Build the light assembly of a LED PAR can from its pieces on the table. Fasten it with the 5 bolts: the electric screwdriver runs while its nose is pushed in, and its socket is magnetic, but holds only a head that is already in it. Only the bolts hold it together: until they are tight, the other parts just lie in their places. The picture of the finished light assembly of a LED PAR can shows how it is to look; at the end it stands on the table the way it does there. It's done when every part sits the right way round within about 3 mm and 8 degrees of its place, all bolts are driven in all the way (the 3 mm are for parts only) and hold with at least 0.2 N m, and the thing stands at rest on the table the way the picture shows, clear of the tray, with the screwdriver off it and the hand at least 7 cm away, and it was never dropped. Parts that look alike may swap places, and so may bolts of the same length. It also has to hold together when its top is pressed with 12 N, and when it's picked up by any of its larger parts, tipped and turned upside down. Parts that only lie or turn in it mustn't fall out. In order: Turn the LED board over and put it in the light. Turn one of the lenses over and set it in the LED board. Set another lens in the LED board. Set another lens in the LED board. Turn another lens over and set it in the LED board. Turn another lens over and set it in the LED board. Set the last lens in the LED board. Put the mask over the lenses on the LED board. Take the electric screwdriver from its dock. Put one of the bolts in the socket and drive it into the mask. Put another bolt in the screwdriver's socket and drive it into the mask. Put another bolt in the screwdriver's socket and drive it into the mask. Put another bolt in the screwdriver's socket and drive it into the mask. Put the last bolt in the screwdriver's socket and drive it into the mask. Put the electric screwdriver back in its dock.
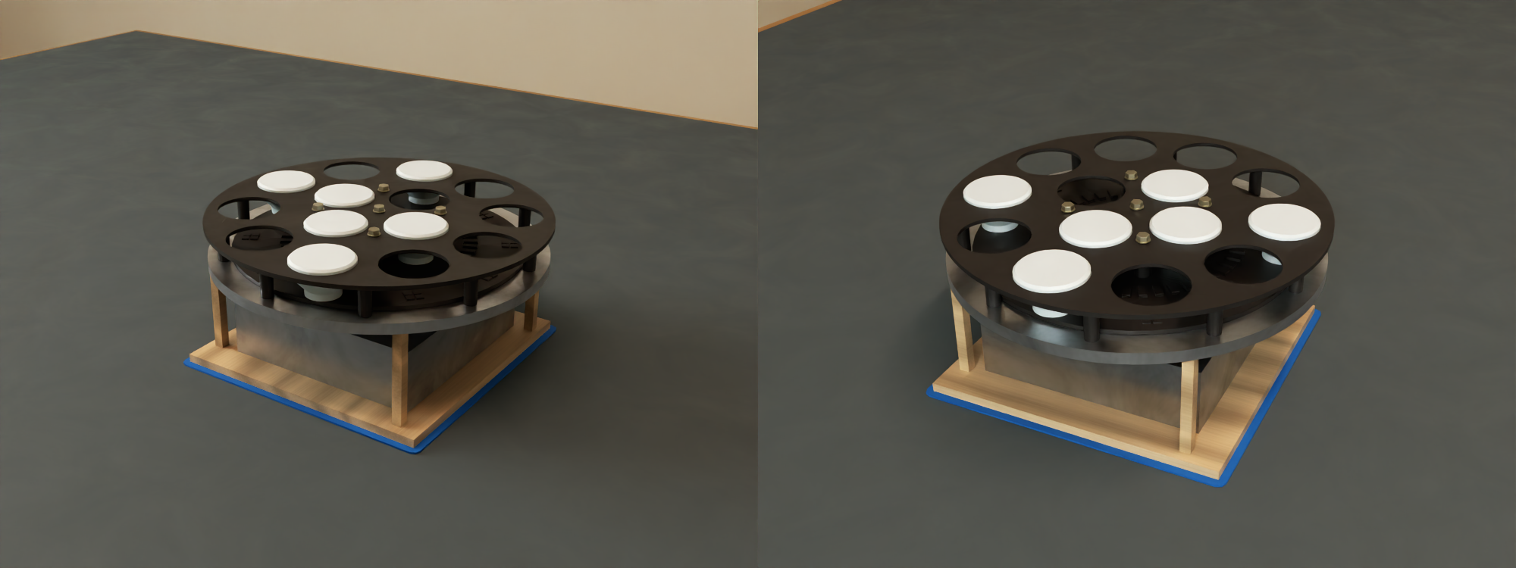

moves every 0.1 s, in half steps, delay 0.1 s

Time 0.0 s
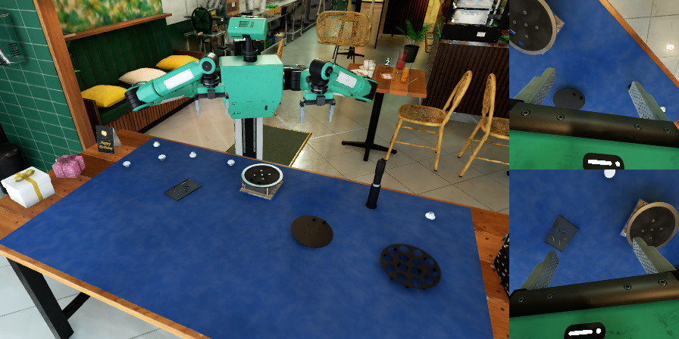C533 R453647582500600500599500513110e371632596 L562648567500600500599500513110e625633622

R500498503 L500498503
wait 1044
R499496502 L499496502
R499486502 L499486502
R500470503e501474498 L500470503e498472499
R502456504e500456500 L500456503e500456500
R500446503e498444499 L499446504e501446498
R500440503e500442497 L499440504e500442497
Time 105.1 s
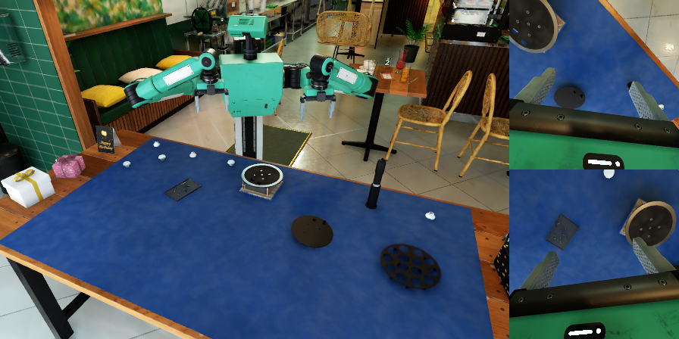C533 R453640582500600500599500513110e371624596 L562641567500600500599500513110e625624622

R499434502e500436497 L500434503e500436497
R500432503e500434497 L500430500e500434497
R500432503e501436496 L499434502e499434494
R500438503e499440494 L500438503e501440496
R499446502e499446494 L500444503e502446494
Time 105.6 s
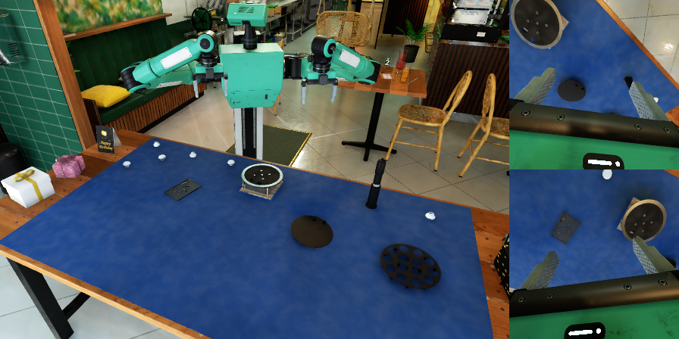C533 R453622581500600500599500513110e371607596 L562624567500600500599500513110e625607623

R499456502e498458493 L500456503e502458494
R500470503e499472492 L500470503e503472492
R500484503 L500484503
hold
hold
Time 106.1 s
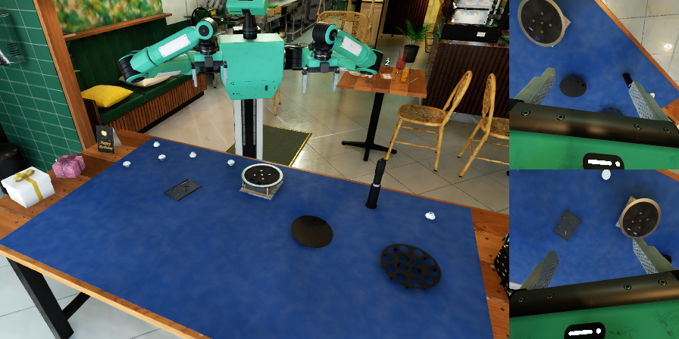C533 R453614581500600500599500513110e371600596 L562616567500600500599500513110e625600622

L499496502
hold
hold
hold
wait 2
B501503497
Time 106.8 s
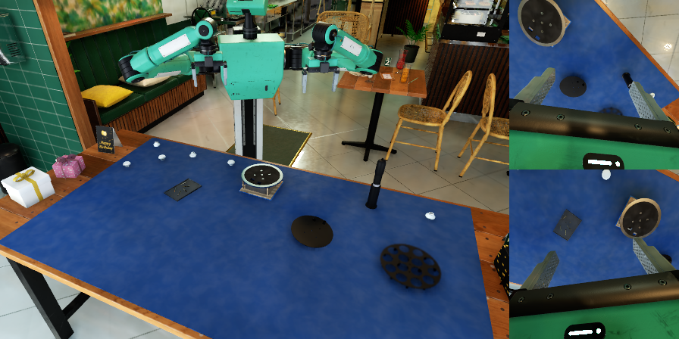C533 R453614581500600500599500513110e371600596 L562616567500600500599500513110e625601622

B504510488
B510521474
B515532461
B520542450
B524550440
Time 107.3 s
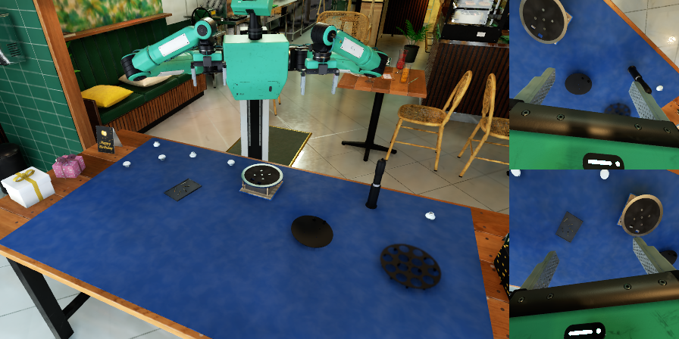C533 R453614582500600500600500503110e374600605 L560616555500600500600500503110e629601604

R503498502 B528555433
B529558429
B530559427
B529558428
B527554433
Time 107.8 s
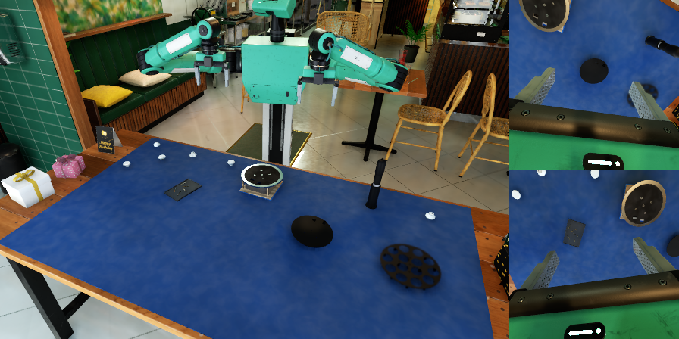C533 R455614582500600500597500477110e384600625 L552616529500600500597500477110e630601558

B524549440
B521542449
B515532461
B510521474
B505511487
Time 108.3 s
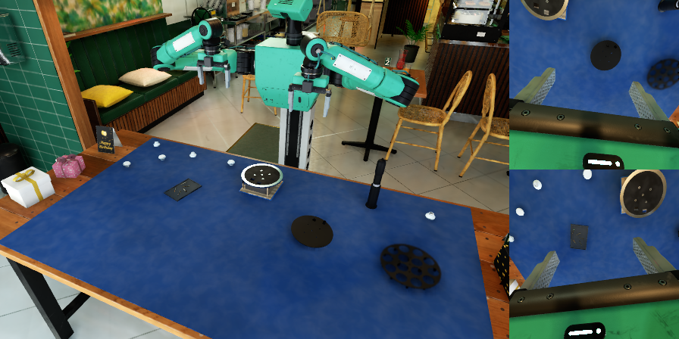C533 R457614581500600500592500462110e392600635 L544616513500600501592500462110e626601532

hold
hold
hold
hold
hold
